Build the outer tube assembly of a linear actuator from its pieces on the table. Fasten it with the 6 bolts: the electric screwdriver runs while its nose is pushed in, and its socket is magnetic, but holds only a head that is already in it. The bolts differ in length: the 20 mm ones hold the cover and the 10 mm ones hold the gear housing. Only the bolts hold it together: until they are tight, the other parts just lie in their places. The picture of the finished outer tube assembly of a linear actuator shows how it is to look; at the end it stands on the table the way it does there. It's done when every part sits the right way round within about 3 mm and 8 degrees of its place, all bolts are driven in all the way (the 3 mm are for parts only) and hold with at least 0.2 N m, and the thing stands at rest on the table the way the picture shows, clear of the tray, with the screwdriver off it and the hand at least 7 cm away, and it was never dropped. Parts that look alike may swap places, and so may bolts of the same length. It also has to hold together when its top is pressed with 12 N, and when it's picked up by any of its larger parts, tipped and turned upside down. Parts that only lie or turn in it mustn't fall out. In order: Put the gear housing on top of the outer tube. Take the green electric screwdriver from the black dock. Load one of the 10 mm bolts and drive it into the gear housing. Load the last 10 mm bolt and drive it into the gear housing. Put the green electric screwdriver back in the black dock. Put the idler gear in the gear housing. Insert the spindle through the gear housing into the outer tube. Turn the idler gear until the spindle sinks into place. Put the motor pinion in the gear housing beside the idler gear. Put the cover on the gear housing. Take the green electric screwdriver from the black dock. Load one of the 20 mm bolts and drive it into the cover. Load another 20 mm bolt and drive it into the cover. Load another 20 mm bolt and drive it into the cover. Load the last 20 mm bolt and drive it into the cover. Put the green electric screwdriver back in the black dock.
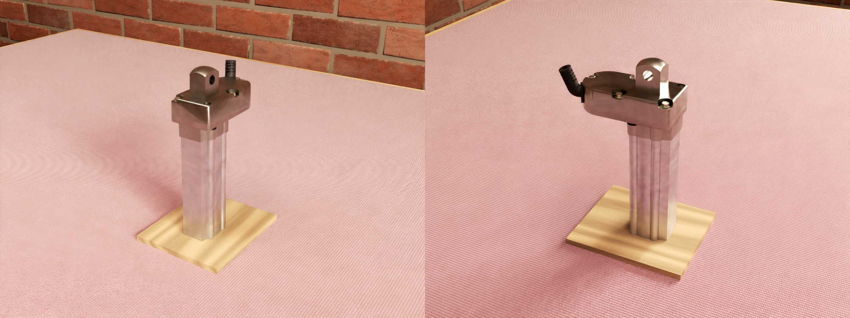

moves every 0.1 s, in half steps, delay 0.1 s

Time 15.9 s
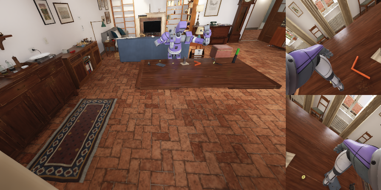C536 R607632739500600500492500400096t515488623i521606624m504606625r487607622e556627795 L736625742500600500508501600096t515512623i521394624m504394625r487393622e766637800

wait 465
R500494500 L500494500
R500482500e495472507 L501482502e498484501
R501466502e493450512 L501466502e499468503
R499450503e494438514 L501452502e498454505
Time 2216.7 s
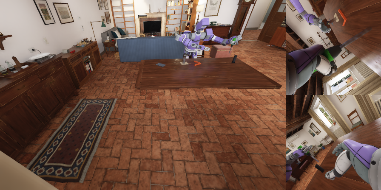C536 R750645738596526512512500401070t515504624i521589625m504590625r487590621e648613802 L825626705476512404596491475000t514461623i518453624m507460576r490461573e859645810

B497530500
B497529500
B497527500
B497525500
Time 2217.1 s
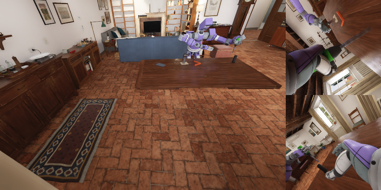C536 R765645738596526512512500401070t515504624i521589625m504590625r487590621e661613802 L840626705476512404596491475000t514461623i518453624m507460576r490461573e872645811

B498523500
B498521500
Lt508474488 B498519500
B498516500
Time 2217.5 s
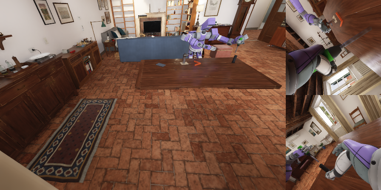C536 R775645739596526512512500401070t515504624i521589625m504590625r487590621e671613803 L850626705476512404596491475000t514461623i518453624m507460576r490461573e882645811

B498514500
B499512500
B499509500
B499506500
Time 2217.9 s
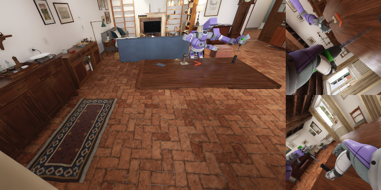C536 R781645739596526512512500401070t515504624i521589625m504590625r487590621e677613803 L857626706476512404596491475000t514461623i518453624m507460576r490461573e888645811

B500504500
hold
hold
hold
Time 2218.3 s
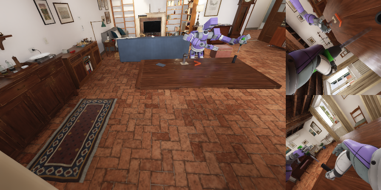C536 R783645739596526512512500401070t515504624i521589625m504590625r487590621e679613803 L859626706476512404596491475000t514461623i518453624m507460576r490461573e890645811

hold
hold
hold
hold
hold
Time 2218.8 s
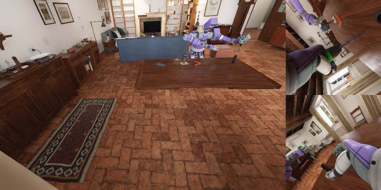C536 R783645739596526512512500401070t515504624i521589625m504590625r487590621e679613803 L859626705476512404596491475000t514461623i518453624m507460576r490461573e890645811

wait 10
L498502501
L495514503
L492526506502500499500
L492530506
L494526505
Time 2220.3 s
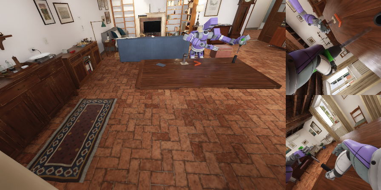C536 R783645739596526512512500401070t515504624i521589625m504590625r487590621e679613803 L858629706476512404596491475000t514461623i518453624m507460576r490461573e890647812

L496514504502500499500
hold
hold
L500498500
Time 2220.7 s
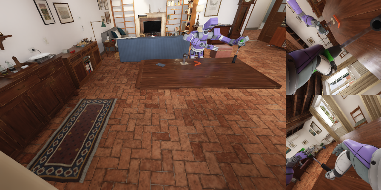C536 R783645739596526512512500401070t515504624i521589625m504590625r487590621e679613803 L857633707476512404596491475000t514461623i518453624m507460576r490461573e891648814

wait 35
L500500500
L502514499502500499500
L502530499504500498500
L502546499
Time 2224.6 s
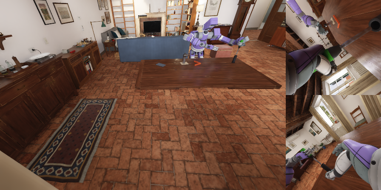C536 R783645739596526512512500401070t515504624i521589625m504590625r487590621e679613803 L857635707476513404596491475000t514461623i518453624m507460576r490461573e890649814

L502558499
L499560498e494524510
L499560498
L499560498
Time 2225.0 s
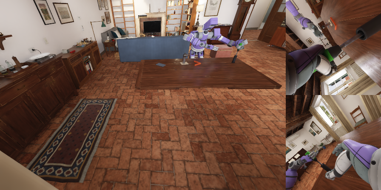C536 R783645739596526512512500401070t515504624i521589625m504590625r487590621e679613803 L857647706476514404596491474000t514461623i518453624m507460576r490461573e889654815

L500558500
L500544500e495514507
L499530503
L499520503
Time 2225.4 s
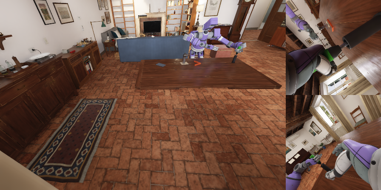C536 R783645739596526512512500401070t515504624i521589625m504590625r487590621e679613803 L857658706476513404596491475000t514461623i518453624m507460576r490461573e887659817

L500516500
L500508500
Lt509474488
hold
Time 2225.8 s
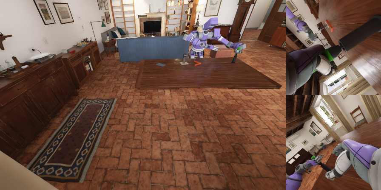C536 R783645739596526512512500401070t515504624i521589625m504590625r487590621e679613803 L857661706476514404596491474000t514461623i518453624m507460576r490461573e886660817

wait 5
L500500500
L500502500
L500504500
L501506502
L501506502
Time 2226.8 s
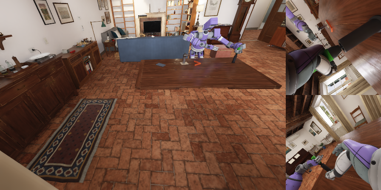C536 R783645739596526512512500401070t515504624i521589625m504590625r487590621e679613803 L857662706476514404596491474000t514461623i518453624m507460576r490461573e886660817

L500506500
L500506500
L500506500
L500506500
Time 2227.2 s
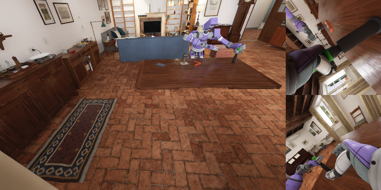C536 R783645739596526512512500401070t515504624i521589625m504590625r487590621e679613803 L857663706476514404596491474000t514461623i518453624m507460576r490461573e886661817

L500504500
L500504500
L500506500
L500506500
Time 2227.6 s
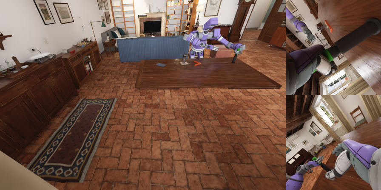C536 R783645739596526512512500401070t515504624i521589625m504590625r487590621e679613803 L857665706476514404596491474000t514461623i518453624m507460576r490461573e885661817

hold
L500502500
hold
hold
L500500500
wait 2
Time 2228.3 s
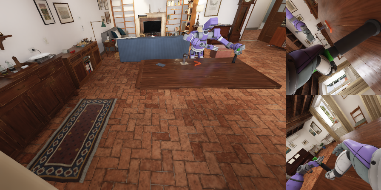C536 R783645739596526512512500401070t515504624i521589625m504590625r487590621e679613803 L857665706476514404596491474000t514461623i518453624m507460576r490461573e885662817

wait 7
Lt508478491i504521489m500501496r500500496
Lt507483494i502512494m500500499
Lt505504502i499487503m499497516r500501506
Lt501528505i498459504m497470543r498489532
Lt498544502i500449501m497447547r497460548
Lt499536499i504461498m499440530r496440540
Lt500525495i503482497m500460508r499449517
